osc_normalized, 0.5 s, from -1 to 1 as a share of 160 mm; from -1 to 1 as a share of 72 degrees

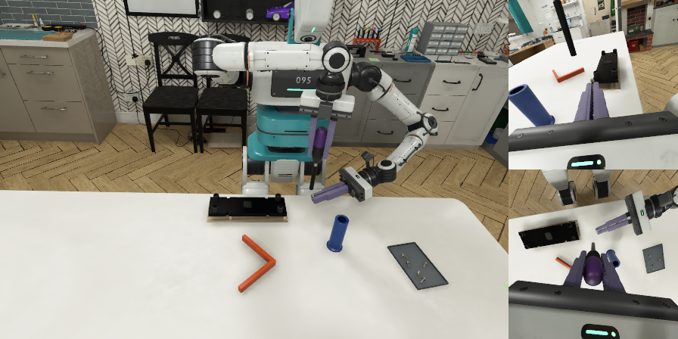R 392 16 274, 1 0 -100, 31 95 1, 31. L 359 48 75, 24 -94 -26, -97 -24 -6, 3. Base. Camera 1098 -203 718, -81 5 -58, 3 100 4

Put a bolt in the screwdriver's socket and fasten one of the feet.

[-0.081, -0.056, -0.181, 0.003, 0.001, 0.154, 0.67, -0.063, -0.079, 0.001, -0.063, 0.024, 0.013, 1.00, 0.000, 0.000, 0.000]
